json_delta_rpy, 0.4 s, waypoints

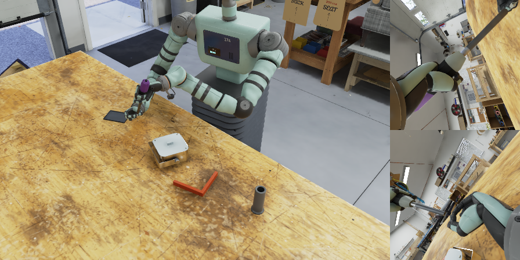R 542 -151 148, 36 89 27, 93 -37 0, 0, tips 15 33 90, 16 43 91, 6 36 59. L 609 -69 282, 91 22 -35, -34 89 -32, 0, tips 30 -55 86, 17 -30 59, 5 -29 59. Base. Camera 1424 748 1026, -65 -45 -61, -56 83 0

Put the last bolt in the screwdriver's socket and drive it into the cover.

{"right": {"position": {"x": -0.2, "y": 0.0, "z": 0.1}, "thumb": {"thumb_x": 0.3, "thumb_y": 1.0, "thumb_z": -0.5}, "index": {"index_x": 0.0, "index_y": -2.0, "index_z": -0.7}, "middle": {"middle_x": -0.1, "middle_y": 0.0, "middle_z": 0.4}}, "left": {"position": {"x": 3.4, "y": -1.4, "z": -7.9}, "rotation": {"roll": -0.9, "pitch": 0.6, "yaw": -2.0}, "thumb": {"thumb_x": -1.9, "thumb_y": -5.3, "thumb_z": -3.2}, "index": {"index_x": 1.8, "index_y": -9.0, "index_z": -15.0}, "middle": {"middle_x": 0.5, "middle_y": -9.1, "middle_z": -10.9}}, "base": {"forward": 0.0, "left": 0.2, "turn_left": 0.0}}
